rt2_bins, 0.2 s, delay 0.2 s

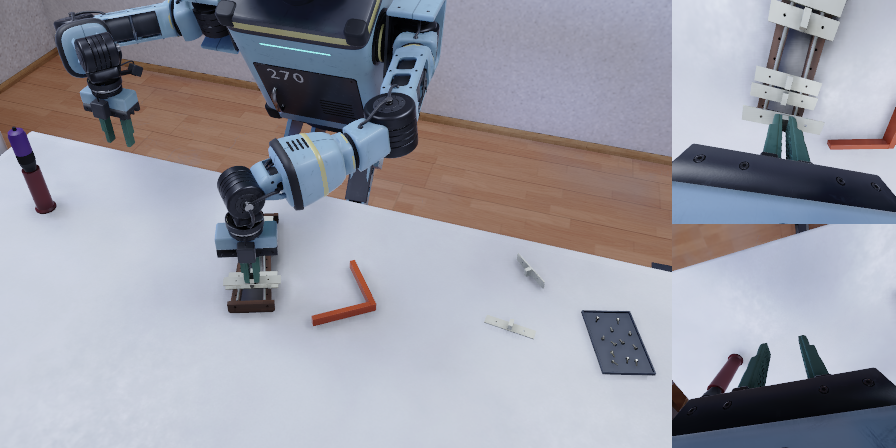R 421 -330 173, 0 0 -100, 0 100 0, 40. L 632 85 80, 0 0 -100, -39 92 0, 7. Base. Camera 1373 517 965, -70 -25 -67, -33 94 0

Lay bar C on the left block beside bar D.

0 128 128 128 128 128 128 161 128 128 121 128 128 128 255 128 128 128
